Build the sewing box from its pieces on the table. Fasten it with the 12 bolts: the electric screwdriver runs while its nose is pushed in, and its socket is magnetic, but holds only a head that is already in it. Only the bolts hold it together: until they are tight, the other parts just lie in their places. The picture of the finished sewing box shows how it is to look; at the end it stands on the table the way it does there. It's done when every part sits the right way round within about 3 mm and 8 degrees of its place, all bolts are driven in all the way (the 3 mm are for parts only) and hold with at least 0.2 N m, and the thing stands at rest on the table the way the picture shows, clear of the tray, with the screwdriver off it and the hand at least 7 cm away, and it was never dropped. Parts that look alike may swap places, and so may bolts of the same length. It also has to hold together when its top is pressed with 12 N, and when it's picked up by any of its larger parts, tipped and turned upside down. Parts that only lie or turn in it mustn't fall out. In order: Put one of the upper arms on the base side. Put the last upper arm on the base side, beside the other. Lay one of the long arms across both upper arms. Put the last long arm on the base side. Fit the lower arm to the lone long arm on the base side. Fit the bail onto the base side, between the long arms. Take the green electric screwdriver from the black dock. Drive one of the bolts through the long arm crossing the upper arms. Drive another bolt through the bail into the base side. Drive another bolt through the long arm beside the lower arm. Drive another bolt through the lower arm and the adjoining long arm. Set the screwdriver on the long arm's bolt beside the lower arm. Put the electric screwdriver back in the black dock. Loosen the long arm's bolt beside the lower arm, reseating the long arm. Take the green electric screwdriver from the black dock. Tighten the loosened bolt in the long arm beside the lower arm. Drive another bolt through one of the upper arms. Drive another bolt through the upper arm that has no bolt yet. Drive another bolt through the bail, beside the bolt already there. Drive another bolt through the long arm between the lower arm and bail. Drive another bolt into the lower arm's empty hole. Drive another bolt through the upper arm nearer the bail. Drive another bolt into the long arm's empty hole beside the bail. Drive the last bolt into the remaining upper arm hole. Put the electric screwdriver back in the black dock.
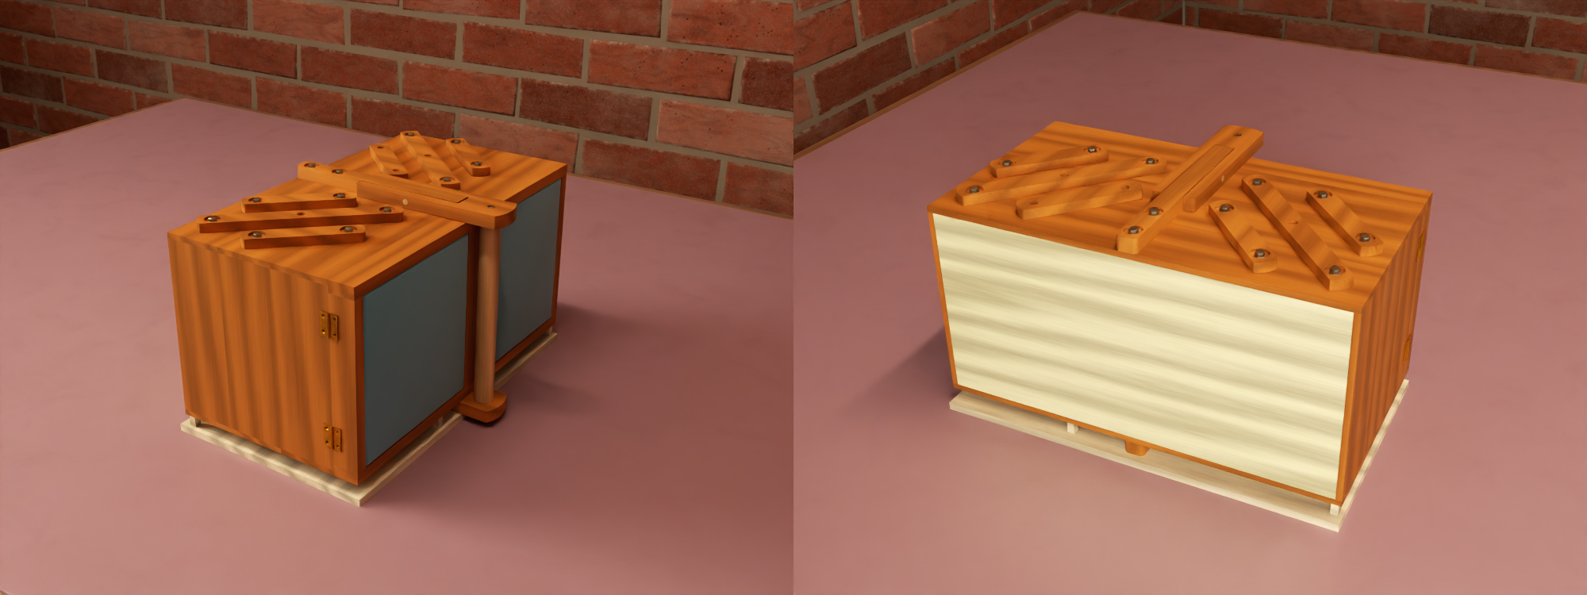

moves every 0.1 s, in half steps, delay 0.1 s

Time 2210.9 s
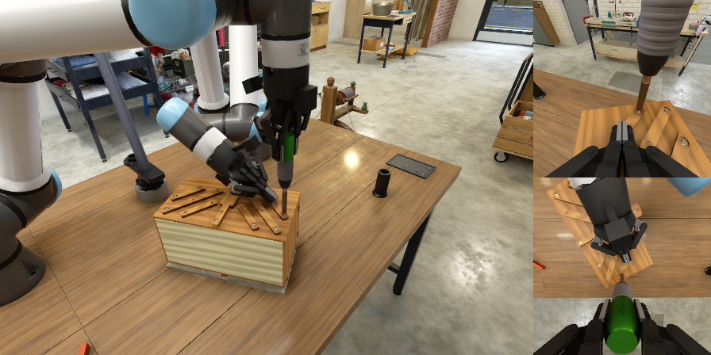C535 R505575374500600500569500572031 L498611384575557467460500408000

hold
hold
R497502500
hold
hold
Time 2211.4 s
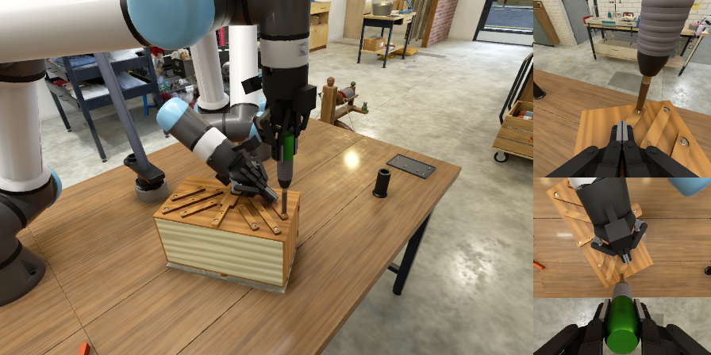C535 R505575374501600500569499572031 L498611384575557467460500408000

R497502500 L500504500
hold
hold
hold
hold
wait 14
